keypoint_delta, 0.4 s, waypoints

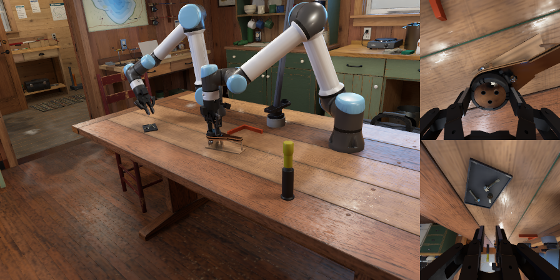R -388 535 1804, 39 77 -50, 79 0 62, 20. L -26 548 1454, 0 100 -1, 46 -1 -89, 65. Camera 641, -3 38 92, 100 8 0

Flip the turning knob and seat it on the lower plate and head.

R500500500 L500500500507500487493500514
